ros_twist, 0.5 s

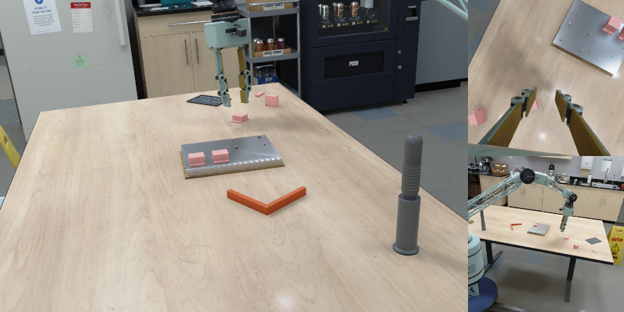R -255 -901 101, 9 11 -99, 82 -58 1, 53. Base. Camera 1176 -189 550, -82 -42 -38, -43 90 -6

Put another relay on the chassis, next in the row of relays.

twist: {linear: {x: -0.102, y: -0.029, z: -0.039}, angular: {x: -0.19, y: 0.09, z: 0.63}}
gripper: {position: 0.053}
cmd_vel: {linear: {x: 0.000, y: 0.000}, angular: {z: 0.000}}
